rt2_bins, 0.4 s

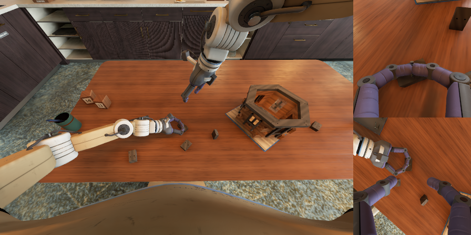R 426 -57 261, 19 19 -96, 71 -70 0, 48, tips 0 -32 146, 0 32 146. L 429 -35 31, 36 -79 -50, -91 -41 0, 0, tips 0 7 129, 0 -6 130. Base. Head 0 55. Camera 95 0 586, 57 0 -82, 0 -100 0

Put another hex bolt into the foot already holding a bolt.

0 128 128 128 128 128 128 158 128 128 128 128 128 128 128 128 126 112 121 128 255 128 129 129 128 128 128 128 128 128 128 128
